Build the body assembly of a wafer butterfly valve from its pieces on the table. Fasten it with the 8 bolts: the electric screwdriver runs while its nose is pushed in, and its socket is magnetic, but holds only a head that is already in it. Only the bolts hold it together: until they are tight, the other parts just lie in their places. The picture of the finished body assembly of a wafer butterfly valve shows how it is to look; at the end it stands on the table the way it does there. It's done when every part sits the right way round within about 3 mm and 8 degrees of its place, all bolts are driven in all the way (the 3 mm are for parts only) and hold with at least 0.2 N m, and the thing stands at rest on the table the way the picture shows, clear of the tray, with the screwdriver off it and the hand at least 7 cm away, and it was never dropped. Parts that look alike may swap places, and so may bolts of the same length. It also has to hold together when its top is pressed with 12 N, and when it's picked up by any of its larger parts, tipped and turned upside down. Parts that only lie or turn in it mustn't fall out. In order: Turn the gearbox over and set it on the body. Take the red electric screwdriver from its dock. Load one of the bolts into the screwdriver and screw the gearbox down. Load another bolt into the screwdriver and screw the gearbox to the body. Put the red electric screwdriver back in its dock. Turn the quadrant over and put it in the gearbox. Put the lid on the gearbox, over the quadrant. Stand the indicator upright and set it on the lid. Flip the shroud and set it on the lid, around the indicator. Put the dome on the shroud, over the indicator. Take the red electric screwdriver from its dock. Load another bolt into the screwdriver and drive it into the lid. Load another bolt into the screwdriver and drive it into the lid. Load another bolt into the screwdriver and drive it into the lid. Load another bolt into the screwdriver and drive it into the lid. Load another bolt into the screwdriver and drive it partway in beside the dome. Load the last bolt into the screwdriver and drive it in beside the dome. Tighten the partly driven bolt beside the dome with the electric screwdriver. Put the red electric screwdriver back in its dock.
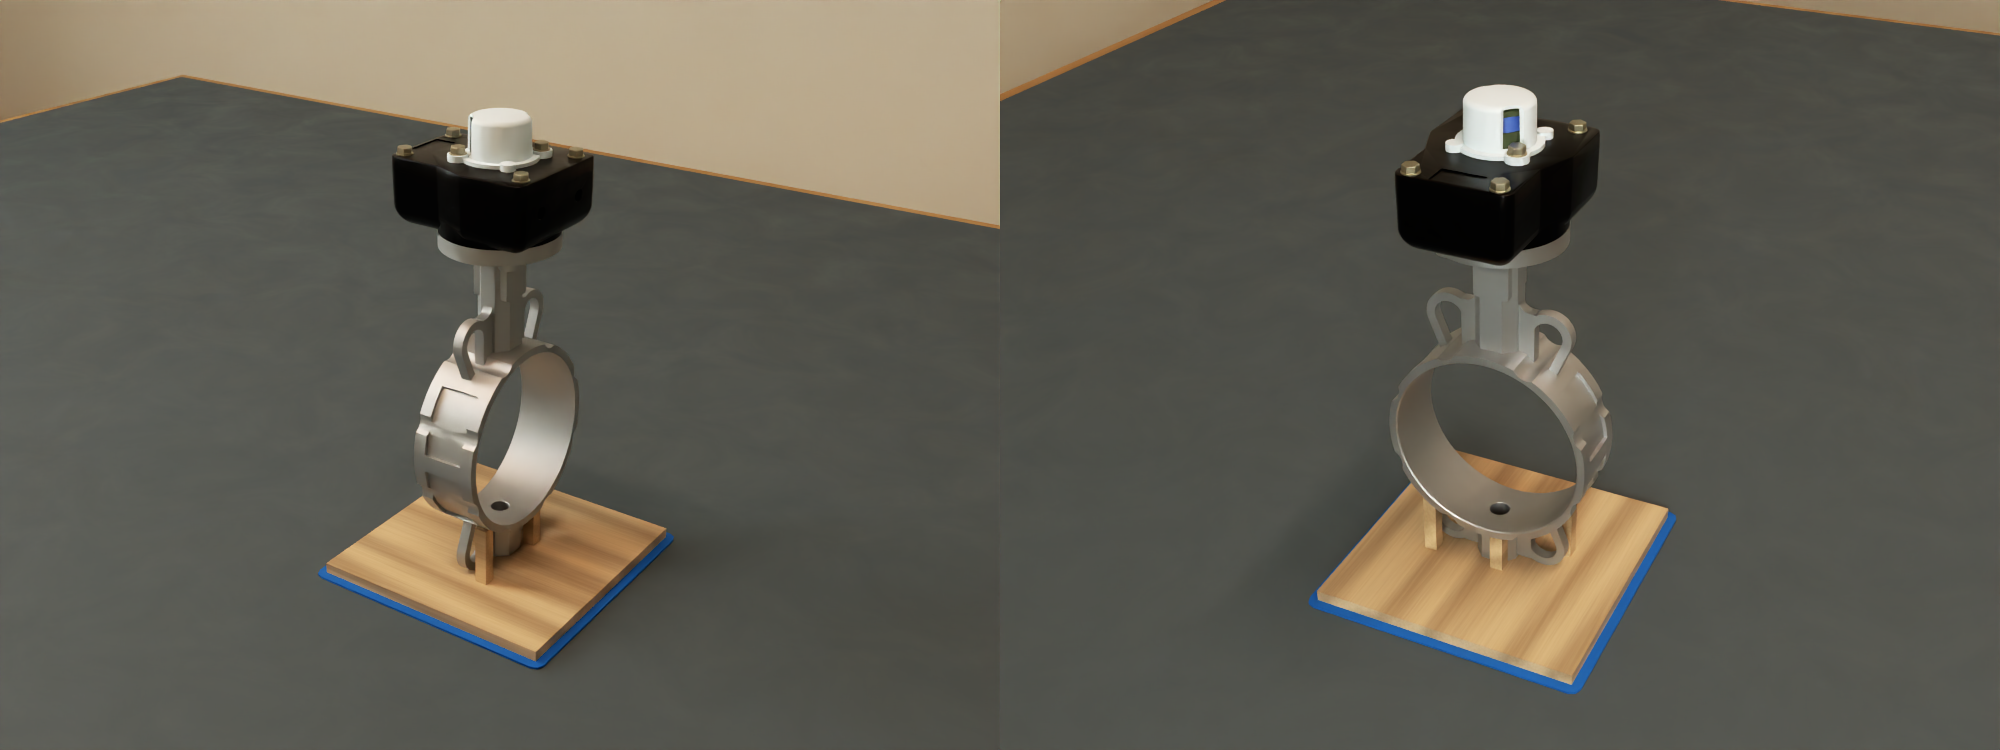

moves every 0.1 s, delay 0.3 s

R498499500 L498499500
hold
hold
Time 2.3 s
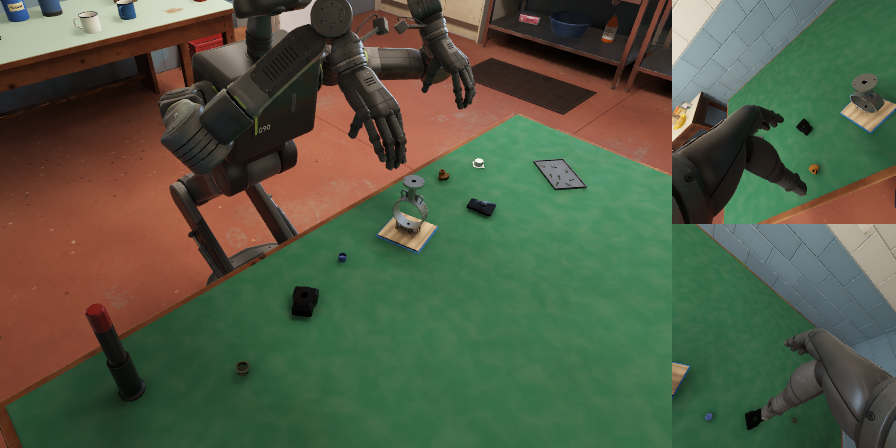C539 R519612445499600500568501426096t515488623i521606624m504606625r487607622l472604602e441607441 L568636545500600500432500574096t515512623i521394624m504394625r487393622l472396602e573643614

L499498500
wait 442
R498498500 L498498500
R498491501e495488503 L498492501e498492504
R497481502499500499500e490474506 L497483502499500499500e495481508
R496472503e487463509 L497473502e493471510
R496470502e489461509 L497471502e493468508
R499471499e491462509 L499470500e493468506
R500476498e494467508 L500475498e494472505
